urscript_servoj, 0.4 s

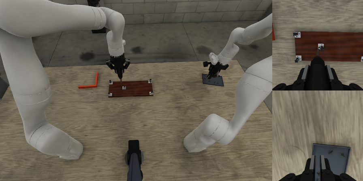R joints -39 41 -14 95 7 48 106, 483 -550 81, -1 8 -100, 99 -13 -2, 8. L joints 29 27 -8 91 6 61 -39, 454 65 209, 4 0 -100, 0 -100 0, 28. Camera -90 -4 813, 55 -3 -84, -5 -100 0
servoj([-0.6785, 0.7100, -0.2452, 1.6544, 0.1230, 0.8438, 1.8428]) # right
rq_move(231) # right
servoj([0.5128, 0.4666, -0.1370, 1.5884, 0.0997, 1.0620, -0.6814]) # left
rq_move(171) # left

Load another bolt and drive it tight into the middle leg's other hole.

servoj([-0.6711, 0.7651, -0.1884, 1.6273, 0.1821, 0.7710, 1.8211]) # right
rq_move(228) # right
servoj([0.5128, 0.4660, -0.1371, 1.5867, 0.0995, 1.0645, -0.6811]) # left
rq_move(254) # left
